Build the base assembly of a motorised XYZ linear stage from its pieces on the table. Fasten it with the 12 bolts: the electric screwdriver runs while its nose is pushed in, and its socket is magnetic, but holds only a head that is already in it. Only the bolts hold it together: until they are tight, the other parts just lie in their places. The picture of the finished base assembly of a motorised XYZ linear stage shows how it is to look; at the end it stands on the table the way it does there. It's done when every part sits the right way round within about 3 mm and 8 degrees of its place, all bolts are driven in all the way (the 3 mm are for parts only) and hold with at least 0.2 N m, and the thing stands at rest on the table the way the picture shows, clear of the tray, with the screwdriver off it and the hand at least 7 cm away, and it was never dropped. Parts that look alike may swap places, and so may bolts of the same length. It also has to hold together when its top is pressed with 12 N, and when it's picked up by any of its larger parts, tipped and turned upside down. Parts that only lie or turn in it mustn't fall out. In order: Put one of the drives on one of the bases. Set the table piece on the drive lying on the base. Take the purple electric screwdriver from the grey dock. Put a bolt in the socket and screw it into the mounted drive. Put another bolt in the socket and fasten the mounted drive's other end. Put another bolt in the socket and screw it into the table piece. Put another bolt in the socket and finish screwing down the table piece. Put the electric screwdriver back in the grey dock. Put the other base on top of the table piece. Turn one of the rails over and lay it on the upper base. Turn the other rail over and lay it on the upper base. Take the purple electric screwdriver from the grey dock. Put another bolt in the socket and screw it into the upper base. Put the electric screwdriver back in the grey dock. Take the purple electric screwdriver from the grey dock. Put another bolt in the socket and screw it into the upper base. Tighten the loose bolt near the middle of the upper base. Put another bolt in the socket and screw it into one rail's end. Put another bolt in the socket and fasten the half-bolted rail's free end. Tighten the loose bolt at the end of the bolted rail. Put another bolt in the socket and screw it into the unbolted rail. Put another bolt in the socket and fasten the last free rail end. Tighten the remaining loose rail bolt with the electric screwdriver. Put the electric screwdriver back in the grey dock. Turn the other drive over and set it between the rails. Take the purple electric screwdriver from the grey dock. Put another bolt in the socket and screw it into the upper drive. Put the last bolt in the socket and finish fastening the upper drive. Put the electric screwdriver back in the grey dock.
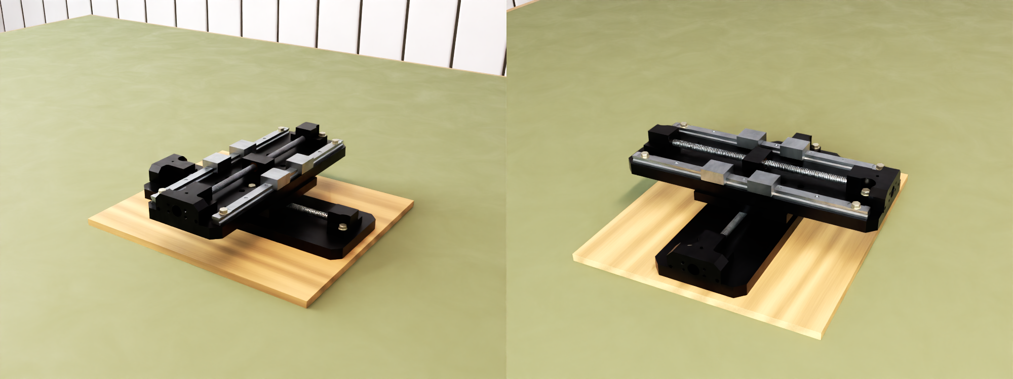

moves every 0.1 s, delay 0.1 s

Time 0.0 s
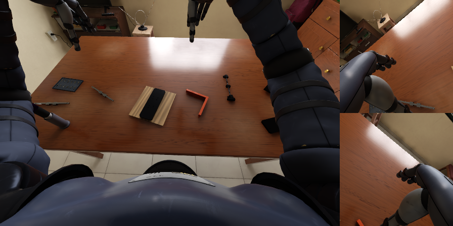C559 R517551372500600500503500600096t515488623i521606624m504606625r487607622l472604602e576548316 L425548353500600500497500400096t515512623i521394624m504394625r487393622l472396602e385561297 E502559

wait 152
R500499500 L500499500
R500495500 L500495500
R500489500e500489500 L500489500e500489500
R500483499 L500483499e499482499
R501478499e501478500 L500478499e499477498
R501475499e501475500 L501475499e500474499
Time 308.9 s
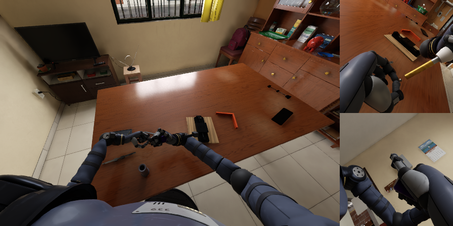C550 R482612296454471416440441554000t564597578i521541584m505538579r489536574l472542573e568621268 L467653319580541457451503413000t519459605i519446607m507455563r490457556l478458551e408625241 E509550

L499500499507489496500
L500500499507489496500
L501500499506490496500
L501500499506490496500
L499500500506489497500
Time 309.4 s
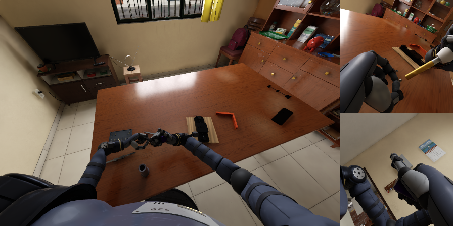C550 R482612296454471416440441554000t564597578i521541584m505538579r489536574l472542573e568621268 L467653319589539478469516406000t519459605i519446607m507455563r490457556l478458551e415627230 E509550

L499500499506489497500
L500500499506490496500e513500484
L501500498506491496500e506498486
L500500499506491497500e502497487
L500500499505492497500e503497488
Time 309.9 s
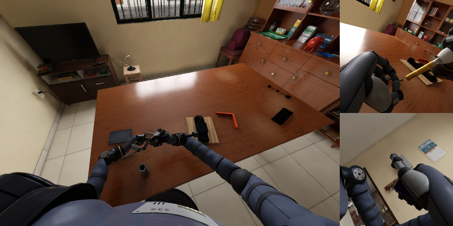C550 R482612296454471416440441554000t564597578i521541584m505538579r489536574l472542573e568621268 L467653320594535498487527405000t519459605i519446606m507455563r490457556l478458551e422627221 E509550

L500501498505492497500e504498490
L500501499505493498500
L500501499504493498500e507499492
L500500500503495498500
L501500500502496498500e503499496
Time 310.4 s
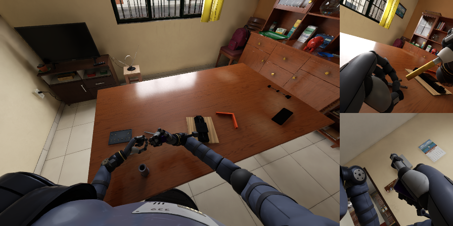C550 R482612296454471416440441554000t564597578i521541584m505538579r489536574l472542573e568621268 L467653320594530516504537407000t519459605i519446606m507455563r490457556l478458551e424626216 E509550

hold
hold
hold
hold
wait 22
L502501499501501497500
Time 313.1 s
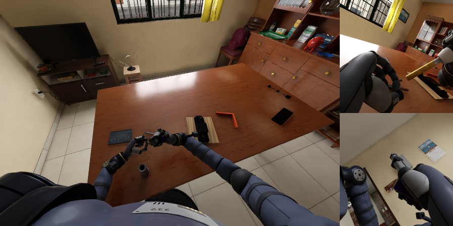C550 R482612296454471416440441554000t564597578i521541584m505538579r489536574l472542573e568621268 L467653320594528520508539408000t519459605i519446606m507455563r490457556l478458551e425626215 E509550

L505501499502503494500e499502507
L505499500502504494500
L503498500503504494500e495502510
L501497499504503494500
L501497499503503495500
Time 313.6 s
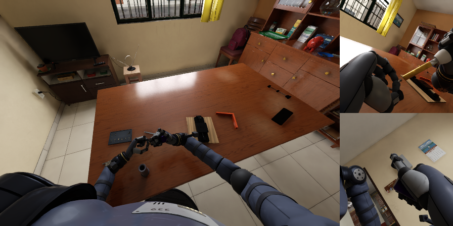C550 R482612296454471416440441554000t564597578i521541584m505538579r489536574l472542573e568621268 L469653320597518516507542409000t519459605i519446606m507455563r490457556l478458551e425627218 E509550

L501498500502503497500
L502499500501502498500
L501498500
L501498499
hold
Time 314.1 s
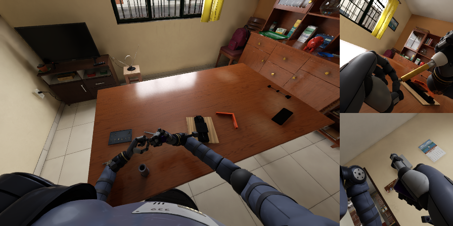C550 R482612296454471416440441554000t564597578i521541584m505538579r489536574l472542573e568621268 L470651320598513513506544410000t519459605i519446606m507455563r490457556l478458551e425628221 E509550

L501499500
hold
L502500501
hold
R500499499500499500500
L500499499499499502500e495498496
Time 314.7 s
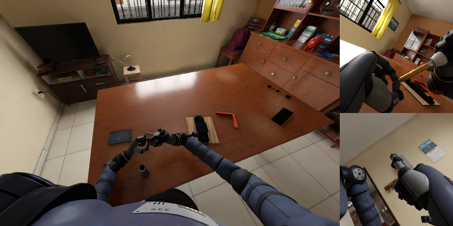C550 R482612296453471416440441554000t564597578i521540584m505538579r489536574l472542573e568621268 L470651320598513513506544410000t519459605i519446606m507455563r490457556l478458551e425628221 E509550

L500499499498497504500
L500499499497496505500e492495491
L500500499497496505500
R500500500 L499500499497497505500
L499499499497497505500
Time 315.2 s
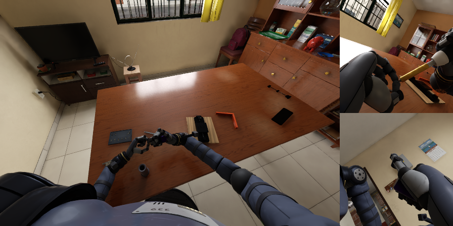C550 R482612296454471416439441553000t564597578i521540584m505538579r489536574l472542573e568621268 L470651320597520517507541409000t519459605i519446607m507455563r490457556l478458551e422626217 E509550

L500499500497499504500
L500499499497502502500
L500500500497504502500
L500500500497505502500
L500499501496507503500
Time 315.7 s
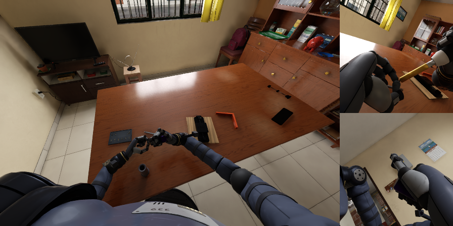C550 R482612296454471416439441553000t564597578i521540584m505538579r489536574l472542573e568621268 L470651319595527515504536407000t519459605i519446606m507455563r490457556l478458551e418624216 E509550

L500499501495509503500
L500499501495509503500
L500499501495509503500
L500499501495509503500
L500499501495509503500
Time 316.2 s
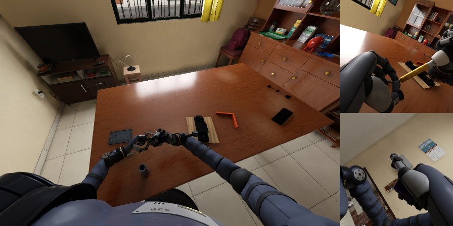C550 R482612296454471416439441553000t564597578i521540584m505538579r489536574l472542573e568621268 L470651319595532498488528405000t519459605i519447606m507455563r490457556l478458551e407622224 E509550

L501500501495509503500
L500500501495510503500
L500499500495510503500t500495497
L500499500495509504500
L501499500495509504500
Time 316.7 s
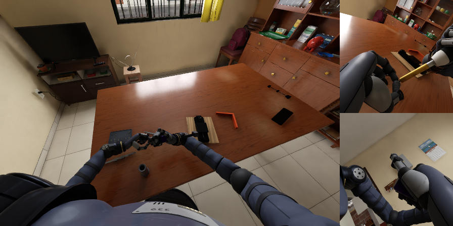C550 R482612296454471416439441553000t564597578i521540584m505538579r489536574l472542573e568621268 L470651319591536478470518406000t519459605i519446606m507455563r490457556l478458551e398619234 E509550

L501499500495509503500t501495498
L500499501495509503500
L500500501495509503500
L501500501495509503500
L501500500495509503500
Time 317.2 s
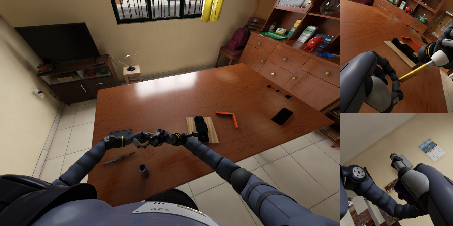C550 R482612296454471416439441553000t564597578i521540584m505538579r489536574l472542573e568621268 L470651318583538460454507411000t519459605i519446607m507455563r490457556l478458551e393616245 E509550

L500499501495509504500
L501500501495509504500
L501500501495509503500
L501499500494509503500
L501499500495510503500
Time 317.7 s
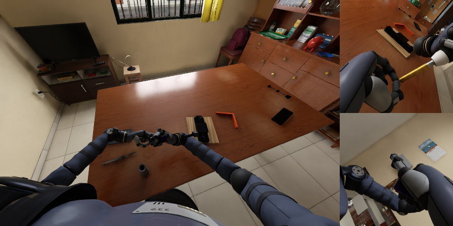C550 R482612296454471416439441553000t564597578i521540584m505538579r489536574l472542573e568621268 L470652318573538443440496420000t519459605i519446607m507455563r490457556l478458551e392614255 E509550

L501499501495510503500
L501500501495509503500
L501499500495509503500
L501499500495509503500
L501499500495509504500
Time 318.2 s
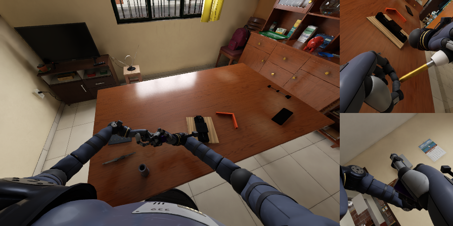C550 R482612296454471416439441553000t564597578i521540584m505538579r489536574l472542573e568621268 L469651318560535428428485433000t519459605i519446607m507455563r490457556l478458551e394613265 E509550

L501499500495509504500
L501499501495509503500
L501500501495510503500
L501499500495510503500
L501499500495509503500e508496518
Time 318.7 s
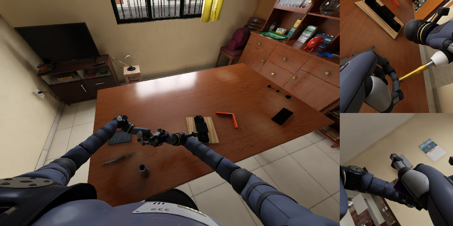C550 R482612296454471416439441553000t564597578i521540584m505538579r489536574l472542573e568621268 L469651317544531416419474448000t519459605i519446607m507455563r490457556l478458551e398613275 E509550

L501500500495508503500e506494519
L501500500497506502500t501495497
hold
L500500500
L499501500
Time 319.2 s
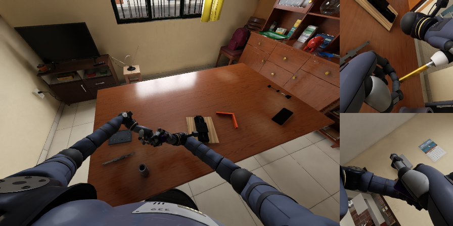C550 R482611296454471416439441553000t564597578i521540584m505538579r489536574l472542573e568621268 L469651317533526409414468460000t519459605i519446607m507455563r490457556l478458551e401611282 E509550

L498503501
L497505501
L497505501
L497505502
L497505502
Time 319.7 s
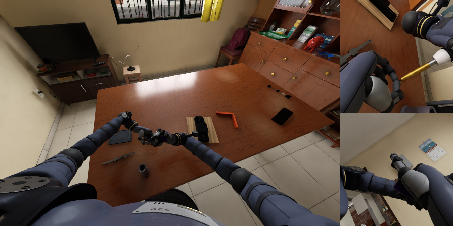C550 R482612296454471416439441553000t564597578i521540584m505538579r489536574l472542573e568621268 L468652318533526409414468460000t519459605i519446607m507455563r490457556l478458551e402611283 E509550

R500499499 L497505501t500495497i501505498
L498503501t499496498
hold
hold
Li500504498
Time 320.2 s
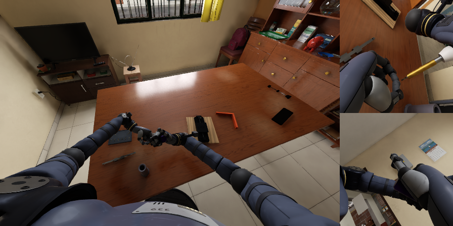C550 R482611296454471416439441553000t564597578i521541583m505538579r489536574l472542573e568621268 L467654318533526409414468460000t519458605i520448606m507455563r490457556l478458551e403611283 E509550

hold
hold
Lt500495497
hold
hold
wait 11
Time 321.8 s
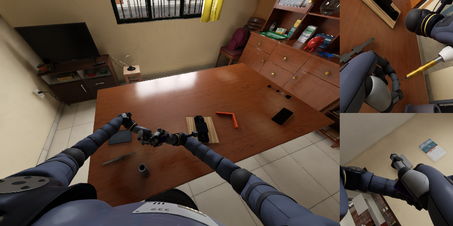C550 R482611296454471416439441553000t564597578i521541583m505538579r489536574l472542573e568621268 L467654318533526409414468460000t518458605i519448606m507455563r490457556l478458551e403611283 E509550

hold
hold
hold
hold
hold
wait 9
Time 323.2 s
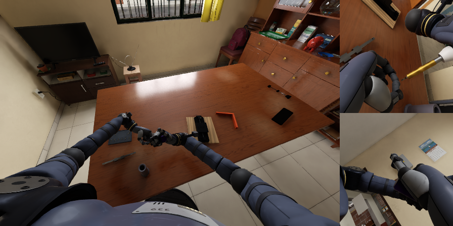C550 R482611296454471416439441553000t564597578i521541583m505538579r489536574l472542573e568621268 L467654318533526409414468460000t518458605i519448606m507455563r490457556l478458551e403611283 E509550

hold
hold
hold
hold
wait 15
R501498499
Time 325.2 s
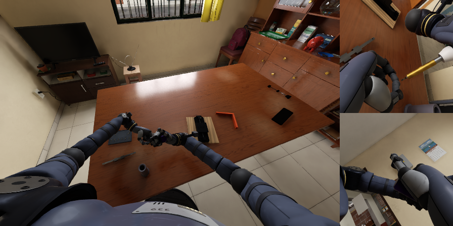C550 R482611296454471416439441553000t564597578i521541583m505538579r489536574l472542573e568621268 L467654318533526409414468460000t518458605i519448606m507455563r490457556l478458551e403611283 E509550

R512487498500502499500 L504495506502497499500
R525477499499504497500 L510490514505493499500
R536483508496509494500 L524486514507490499500t500497498i501502499m500500502r500501502l500501501
R541496519494513492500 L537486510508489499500t500501500i500498501m500503504r500503503l501501504
R542505525492515491500 L544487509508488498500t499505501i499495502m500501506r500502508l500501505
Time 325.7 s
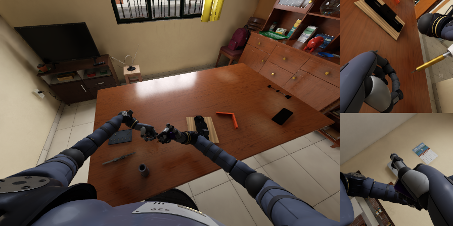C550 R493605299445471422441447561000t564597578i521541583m505538579r489536574l472542573e580620265 L474650324542532415419473449000t519458605i520448606m507456564r490458557l478459552e402611283 E509550

R541506527492515490500 L545489510508487498500m500500506r500501505l500501504
R541507527491515491500 L545492510508487499500t499506501i499495501m500500506r500500503
R540508526491515492500 L545495509509487500500t500503500m500500502r500500502l500500502
R540507526491516492500 L546499509509487500500t500503500i500497499m500500502
R540505526490516492500 L548502509509487500500m500500502r500500502l500500502
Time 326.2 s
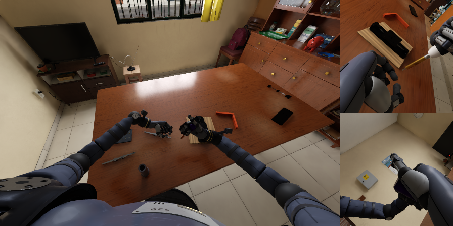C550 R514609314421471446455468583000t564597578i521541583m505538579r489536574l472542573e599614256 L499646330560544433432483428000t518464606i518442608m507457572r490460564l478460557e407616280 E509550

R540504526489515493500 L548508510509487501500i500499500r500500502l501501502
R540505526489515494500 L546513510509487501500m499499502
R537508524490514495500 L543520510508488501500e527511499
R532510521491512496500 L540525508507488502500
R519512513494508497500 L535525507507490502500
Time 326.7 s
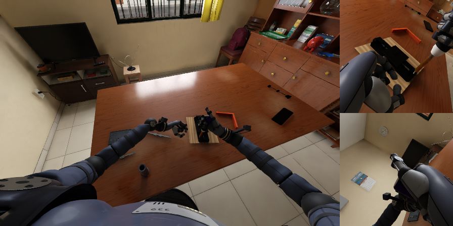C550 R532612328408474473475488596000t564597578i521541583m505538579r489536574l472542573e611608248 L522652336571552453448494415003t517466606i518440608m506457574r490460566l479461560e420622279 E509550

R506513505 L529523504506492502500
R499509500 L518519502504494502500
L507516500
L500510500
R499499500500500499500
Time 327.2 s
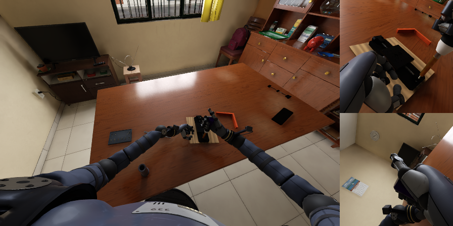C550 R537617332405474481482494598000t564597578i521541583m505538579r489536574l472542573e611608247 L534663338575557467459500409003t517466606i518440608m506456575r490460566l479461560e431626277 E509550

Re498502498
hold
hold
hold
hold
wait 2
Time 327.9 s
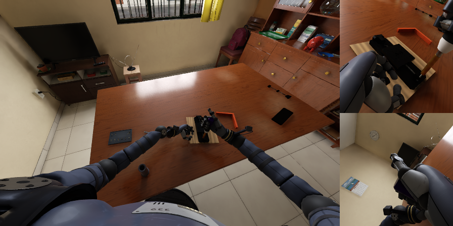C550 R537617332405475481482494598000t564597578i521541583m505538579r489536574l472542573e611608247 L534664338575557467460500409003t517466606i518440608m506456575r490460566l479461560e432626277 E509550

hold
hold
hold
hold
hold
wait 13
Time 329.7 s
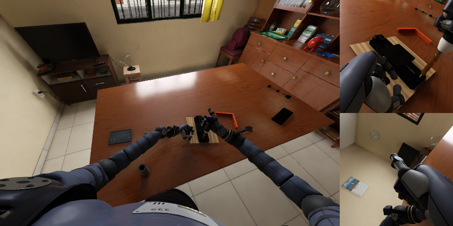C550 R537617332405475481482494598000t564597578i521541583m505538579r489536574l472542573e611608247 L534664339575557467460500409003t517466606i518440608m506456575r490460566l479461560e432626277 E509550

hold
hold
hold
hold
hold
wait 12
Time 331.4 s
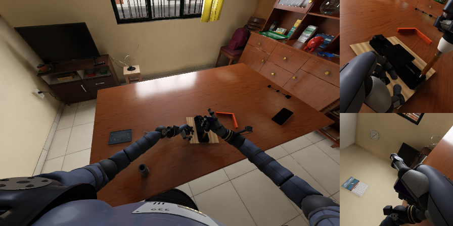C550 R537617332405475481482494598000t564597578i521541583m505538579r489536574l472542573e611608247 L534664339575557467460500409003t517466606i518440608m506456575r490460566l479461560e432626277 E509550

hold
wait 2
R500501499
R499506499
R499509500
R499506500
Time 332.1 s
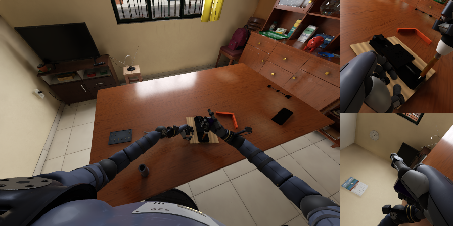C550 R537619332405475481482494598000t564597578i521541583m505538579r489536574l472542573e610609247 L534664339575557467460500409003t517466606i518440608m506456575r490460566l479461560e432626277 E509550

hold
hold
hold
hold
hold
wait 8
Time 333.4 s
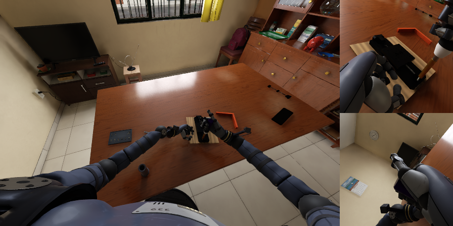C550 R537620332405475481482494598000t564597578i521541583m505538579r489536574l472542573e610609247 L534664339575557467460500409003t517466606i518440608m506456575r490460566l479461560e432626277 E509550

hold
hold
hold
hold
hold
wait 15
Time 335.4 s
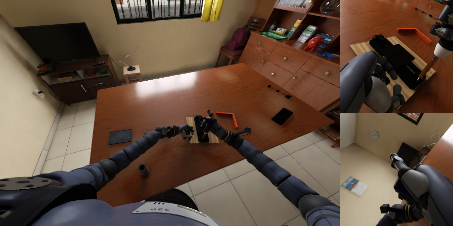C550 R537620332405475481482494598000t564597578i521541583m505538579r489536574l472542573e609609247 L534664339575557467460500409003t517466606i518440608m506456575r490460566l479461560e432626277 E509550

hold
hold
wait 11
R500500500
R500501500
R501502500
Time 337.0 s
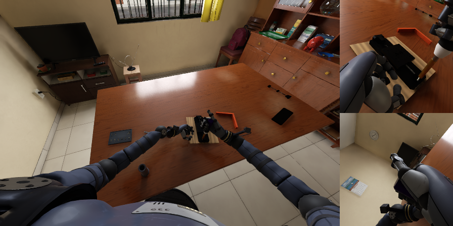C550 R537620332405475481482494598000t564597578i521541583m505538579r489536574l472542573e609609247 L534664339575557467460500409003t517466606i518440608m506456575r490460566l479461560e432626277 E509550

hold
R500501500
R499501500
R499501499
hold
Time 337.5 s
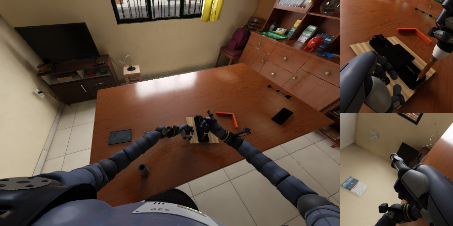C550 R537622332405475481482494598000t564597578i521541583m505538579r489536574l472542573e609610247 L534664339575557467460500409003t517466606i518440608m506456575r490460566l479461560e432626277 E509550

R501500499
hold
R501500500
hold
hold
R500499501
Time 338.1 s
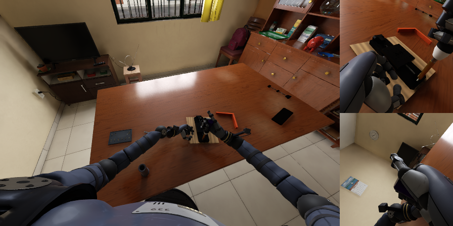C550 R538622332405475481482494598000t564597578i521541583m505538579r489536574l472542573e609610247 L534664339575557467460500409003t517466606i518440608m506456575r490460566l479461560e432626277 E509550

R499499500
hold
R499500499
R500501499
hold
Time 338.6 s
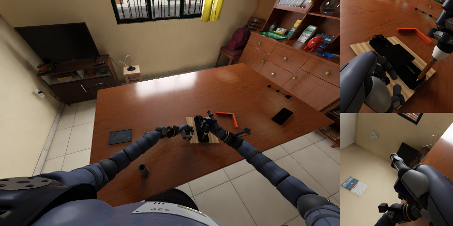C550 R537622332405475481482494598000t564597578i521541583m505538579r489536574l472542573e609610247 L534664339575557467460500409003t517466606i518440608m506456575r490460566l479461560e432626277 E509550

R501500499
hold
hold
hold
hold
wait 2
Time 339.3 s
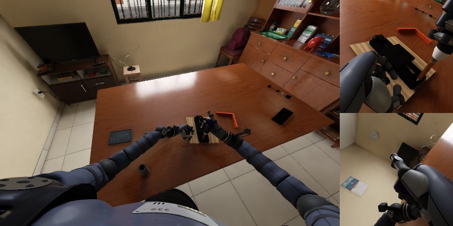C550 R538622332405475481482494598000t564597578i521541583m505538579r489536574l472542573e609610247 L534664339575557467460500409003t517466606i518440608m506456575r490460566l479461560e432626277 E509550

R500501499
hold
R500501499
hold
hold
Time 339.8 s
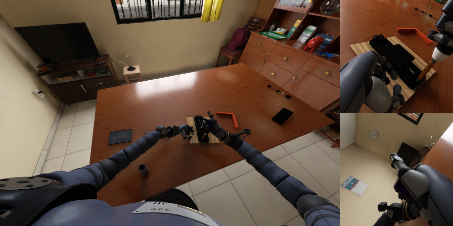C550 R538623332405475481482494598000t564597578i521541583m505538579r489536574l472542573e609610247 L534664338575557467460500409003t517466606i518440608m506456575r490460566l479461560e432626277 E509550

R500500500499500499500
hold
hold
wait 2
R500500499
R500501499
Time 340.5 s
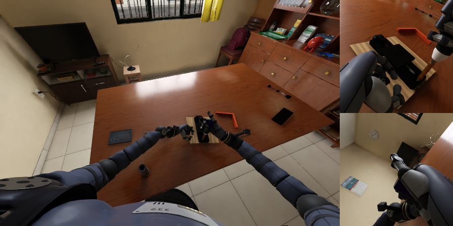C550 R538623332405475481481494598000t564596578i521541583m505538579r489536574l472542573e609610247 L534664338575557467460500409003t517466606i518440608m506456575r490460566l479461560e432626277 E509550

R500502500
R500502500
R499503500
R499503499
R499504499
